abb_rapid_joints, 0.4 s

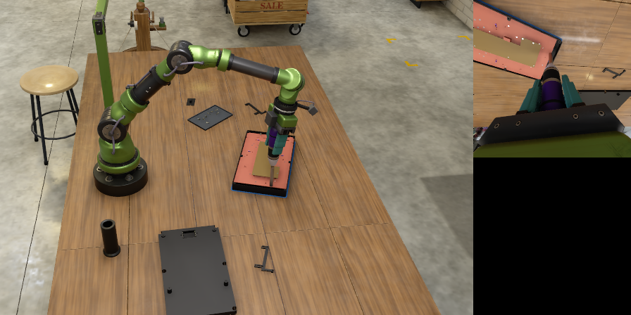R joints 9 37 -3 68 -35 102 122, 467 -110 940, -18 -5 -98, 26 -97 0, 39. Camera 143 -1389 1902, 13 78 -61, 99 -14 3
MoveAbsJ [9.1,37.1,-3.4,67.8,-34.6,102.4,121.6], vmax, fine, tool0;
g_MoveTo 39.0;

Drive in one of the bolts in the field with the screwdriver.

MoveAbsJ [9.1,37.1,-3.3,68.5,-34.2,101.1,122.4], vmax, fine, tool0;
g_MoveTo 0.6;
